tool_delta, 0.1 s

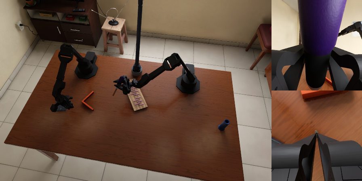R -518 1343 734, 28 96 1, 64 -17 -75, 2. L -161 1145 819, -88 -40 -24, -26 0 97, 29. Camera 1395, -1 83 55, 100 1 0

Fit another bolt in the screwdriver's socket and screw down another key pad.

R531532512495510509498 L492486515502511501490
